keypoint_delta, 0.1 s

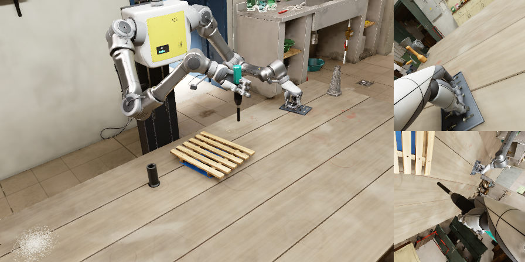R 148 539 1184, 69 28 -67, 52 45 72, 0, tips 25 81 121, 25 87 106, 6 53 84, -13 48 79. L 450 869 1685, 0 100 0, -79 0 61, 0, tips 19 -44 121, 20 -58 122, 7 -47 71, -11 -45 62. Base. Camera 876, -4 50 87, 100 7 0

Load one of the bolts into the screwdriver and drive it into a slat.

R500499500500501501500501501t503515488i500492498m500500496r500500497 L500493500t500492497i501506497m500500498r500500499 B500500500
